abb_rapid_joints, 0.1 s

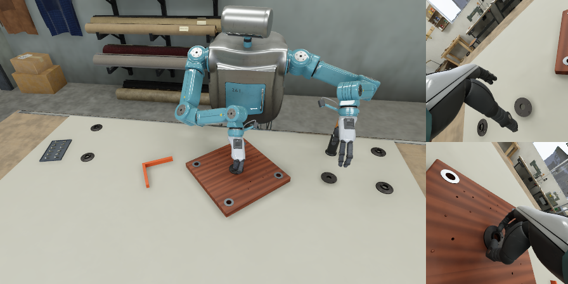R joints 70 6 -59 92 20 -95 48, 589 8 791, 1 -9 -100, 98 19 -1, 12, tips 17 28 107, 18 66 108, 6 45 63. L joints 70 69 -39 112 61 -82 39, 565 375 902, 0 0 -100, -100 -8 0, 96, tips 15 12 123, 21 -106 124, 4 -106 125. Torso joints 161. Base. Camera 1351 72 1550, -76 -16 -63, -18 98 -3
T_ROB_R: MoveAbsJ [70.3,5.7,-59.1,92.3,19.6,-94.8,47.6], vmax, fine, tool0;
T_ROB_R: g_MoveTo 11.9;
T_ROB_R: Set_thumb [17.4,28.4,106.7];
T_ROB_R: Set_index [17.7,65.9,107.7];
T_ROB_R: Set_middle [6.2,44.7,63.0];
T_ROB_L: MoveAbsJ [70.4,68.7,-39.1,111.7,61.1,-81.8,39.0], vmax, fine, tool0;
T_ROB_L: g_MoveTo 96.0;
T_ROB_L: Set_thumb [15.2,12.0,123.1];
T_ROB_L: Set_index [21.2,-105.7,124.2];
T_ROB_L: Set_middle [4.1,-106.2,125.3];
Set_torso [161.3];
Set_base [0.0,0.0,0.0];

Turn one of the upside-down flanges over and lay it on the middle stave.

T_ROB_R: MoveAbsJ [70.0,5.7,-59.3,92.3,19.4,-94.7,47.6], vmax, fine, tool0;
T_ROB_R: g_MoveTo 0.0;
T_ROB_R: Set_thumb [17.8,33.4,104.6];
T_ROB_R: Set_index [18.5,60.3,105.5];
T_ROB_R: Set_middle [6.2,44.7,62.9];
T_ROB_L: MoveAbsJ [70.3,68.7,-39.1,111.7,61.1,-81.7,39.1], vmax, fine, tool0;
Set_base [0.0,0.1,0.0];
